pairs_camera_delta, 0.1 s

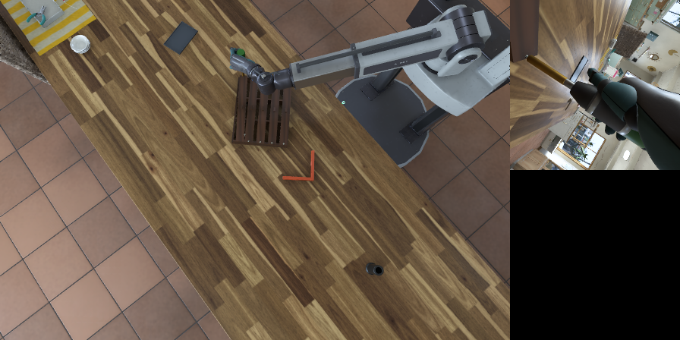R -59 -498 1400, 3 -89 45, -99 4 13, 0, tips 65 96 78, 21 43 87, 5 34 82, -11 34 77, -28 41 73. Base. Camera 1434, -2 -21 -98

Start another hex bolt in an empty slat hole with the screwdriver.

position x=+0 y=+0 z=+0 rotation rx=-0.3 ry=+0.0 rz=+0.0 thumb thumb_x=+0 thumb_y=-1 thumb_z=+1 index index_x=+0 index_y=-2 index_z=-6 middle middle_x=+0 middle_y=+0 middle_z=-8 ring ring_x=+0 ring_y=+0 ring_z=-6 little little_x=+0 little_y=-1 little_z=-2
